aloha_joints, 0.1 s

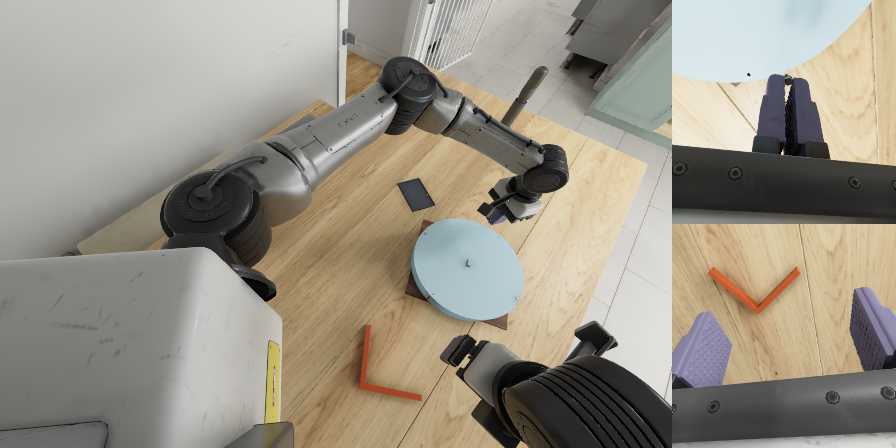R joints 85 13 -77 122 83 -99 67, 363 38 274, 14 11 -98, 64 -77 0, 94. L joints 87 47 -106 74 96 -72 -144, 605 375 107, -1 -4 -100, -19 98 -4, 5. Torso joints 540. Base. Camera 165 66 672, 4 49 -87, 100 -8 0
[1.526, 0.829, -1.851, 1.287, 1.676, -1.261, -2.515, 0.05, 1.482, 0.236, -1.344, 2.135, 1.442, -1.724, 1.165, 1.00, 0.540, 0.000, 0.000, 0.000]

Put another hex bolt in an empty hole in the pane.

[1.498, 0.694, -1.838, 1.090, 1.763, -1.388, -2.566, 0.00, 1.480, 0.235, -1.343, 2.136, 1.441, -1.723, 1.166, 1.00, 0.540, 0.000, 0.000, 0.000]
